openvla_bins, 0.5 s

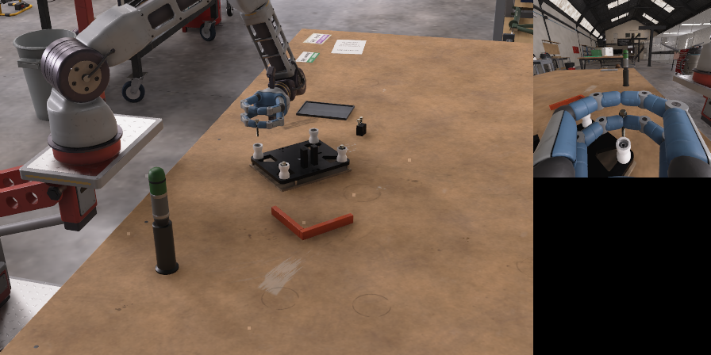R -25 -142 1986, -34 45 -83, -94 -13 31, 0, tips 18 -8 130, 18 5 129, -18 7 129, -18 -6 130. Base. Camera 928, -4 -88 -46

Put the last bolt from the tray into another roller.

127 137 130 127 127 128 0 128 128 128 128 128 128 128 128 128 128 128 128 128 128 128
